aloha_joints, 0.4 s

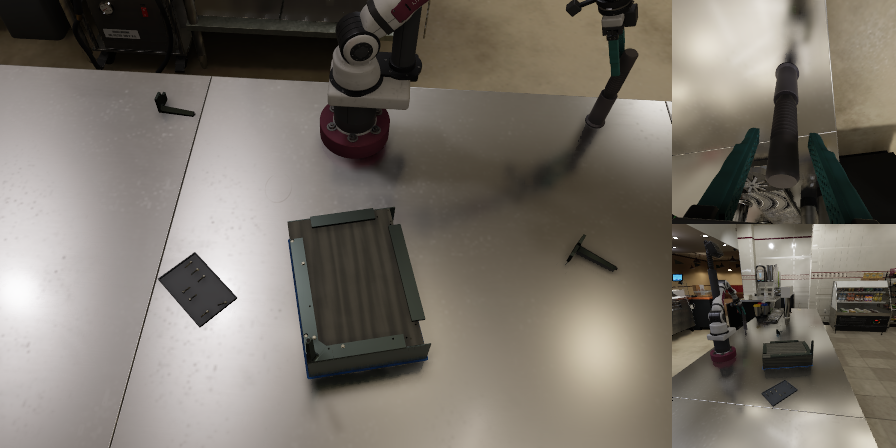R joints -104 45 66 -33 59 27, -88 583 188, 14 38 -91, -94 34 0, 52. Camera 981 36 1108, -54 -5 -84, -8 100 0
[-1.814, 0.784, 1.148, -0.574, 1.029, 0.472, 0.65]

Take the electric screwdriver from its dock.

[-1.790, 0.920, 1.063, -0.557, 0.960, 0.483, 0.65]
